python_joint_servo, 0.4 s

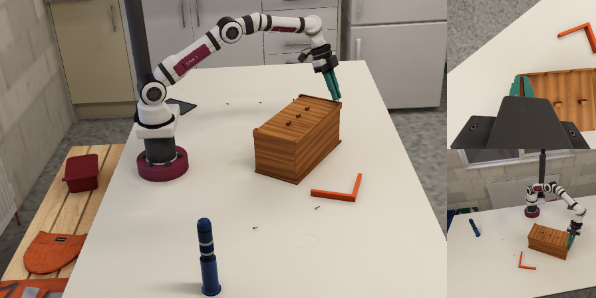R joints -20 55 48 -42 77 48, 585 132 177, 31 -22 -93, -68 -73 -5, 6. Camera 363 -1603 975, -8 87 -49, 100 5 -8
arm.servo_j([-0.349, 0.965, 0.833, -0.730, 1.345, 0.839])
arm.gripper.move(0.006)

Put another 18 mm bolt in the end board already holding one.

arm.servo_j([-0.349, 0.966, 0.838, -0.729, 1.338, 0.844])
arm.gripper.move(0.021)
